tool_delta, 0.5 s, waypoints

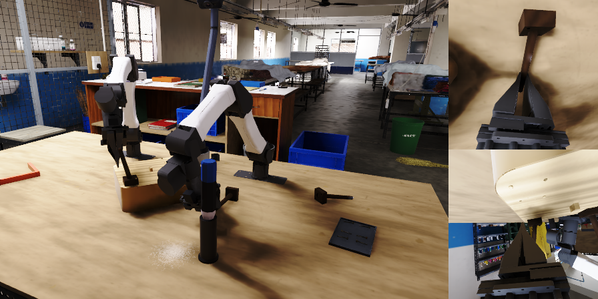R -336 350 934, 29 67 -68, 92 0 39, 0. L -15 442 844, 31 94 16, 81 -17 -56, 11. Camera 1220, 0 30 95, 100 -2 0

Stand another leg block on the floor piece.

R498504490493504492569 L506502491500502500490
